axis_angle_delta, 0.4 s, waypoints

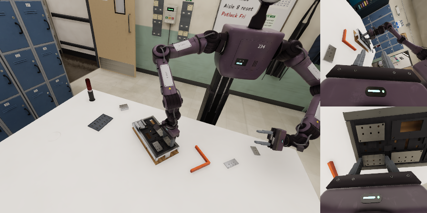R 428 -396 77, 0 0 -100, -79 -61 0, 65. L 435 74 200, 0 -100 0, -50 0 87, 48. Base. Camera 993 -454 753, -79 -1 -61, -8 99 9

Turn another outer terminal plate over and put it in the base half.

right position: 0.0 0.0 -0.3; rotation: -0.45 -0.87 0.17 0.1; gripper: 5.5
left position: 0.0 0.0 0.0; rotation: -0.16 -0.89 0.42 0.1
base: 0.0 0.0 0.0
